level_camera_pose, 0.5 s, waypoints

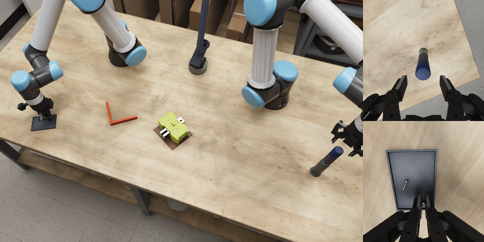R -651 1193 730, 0 100 0, -12 0 99, 6. L 574 955 453, 0 100 0, 65 0 -76, 62. Camera 1221, -1 86 51, 100 1 0
R337798432500600500488500599006 L643739363500600500565500424062

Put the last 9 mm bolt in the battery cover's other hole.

R340788432507600502498498600000
